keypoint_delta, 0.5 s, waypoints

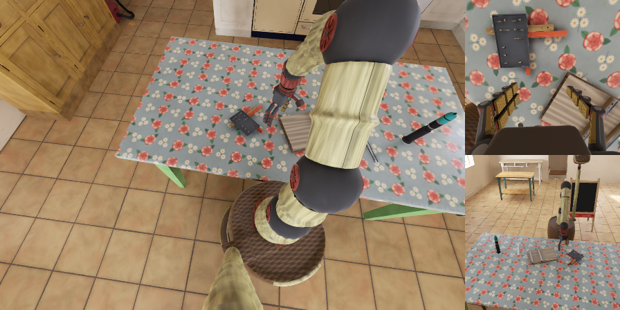R 214 740 537, -3 100 -2, 73 4 68, 107. Base. Camera 1623, 0 91 40, 100 0 0

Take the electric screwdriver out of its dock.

R501500500500500500501500499 B445395501
